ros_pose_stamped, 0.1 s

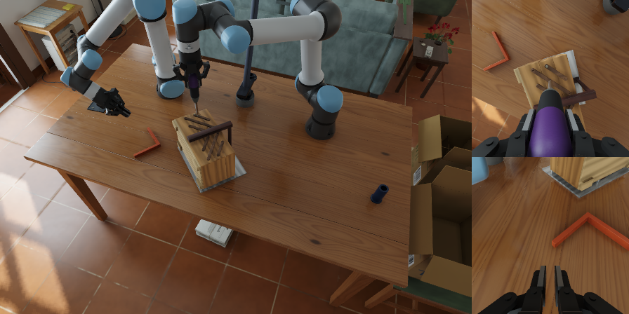R 377 -481 106, -15 70 -70, 98 20 -1, 10. L 382 -87 403, 0 -1 -100, -50 87 -1, 35. Camera 1204 376 1169, -57 -20 -80, -34 94 0
right_pose: {position: {x: 0.3773, y: -0.4808, z: 0.1062}, orientation: {x: -0.586, y: -0.713, z: -0.239, w: 0.303}}
right_gripper: {position: 0.0100}
left_pose: {position: {x: 0.3821, y: -0.0868, z: 0.4033}, orientation: {x: 0.260, y: -0.966, z: 0.003, w: 0.001}}
left_gripper: {position: 0.0355}

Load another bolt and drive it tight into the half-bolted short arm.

right_pose: {position: {x: 0.3547, y: -0.5273, z: 0.1040}, orientation: {x: -0.606, y: -0.733, z: -0.186, w: 0.246}}
left_pose: {position: {x: 0.3686, y: -0.0614, z: 0.4023}, orientation: {x: 0.260, y: -0.966, z: 0.000, w: 0.001}}
left_gripper: {position: 0.0257}
